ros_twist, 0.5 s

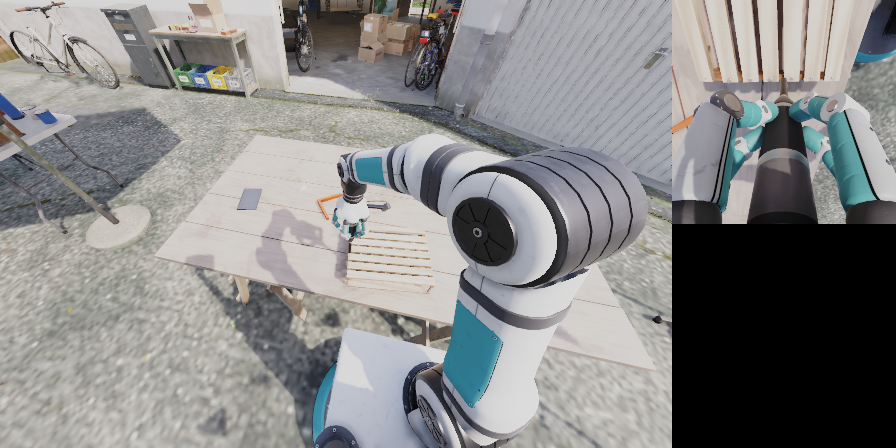R 470 256 980, -2 -2 -100, -68 73 -1, 29, tips 0 -23 145, 21 -7 145, 13 18 144, -14 18 144, -22 -7 145. Base. Head 13 51. Camera 16 205 1577, 61 14 -78, 22 -97 0

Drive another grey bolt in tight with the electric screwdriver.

twist: {linear: {x: 0.018, y: 0.001, z: 0.018}, angular: {x: 0.00, y: 0.00, z: 0.00}}
gripper: {position: 0.013}
thumb: {thumb_x: 0.000, thumb_y: 0.000, thumb_z: 0.000}
index: {index_x: 0.002, index_y: 0.000, index_z: 0.000}
middle: {middle_x: 0.002, middle_y: 0.000, middle_z: 0.002}
ring: {ring_x: 0.000, ring_y: 0.000, ring_z: 0.000}
little: {little_x: 0.000, little_y: 0.000, little_z: 0.000}
cmd_vel: {linear: {x: 0.000, y: 0.000}, angular: {z: 0.000}}
head: {pan: 0.00, tilt: 0.00}
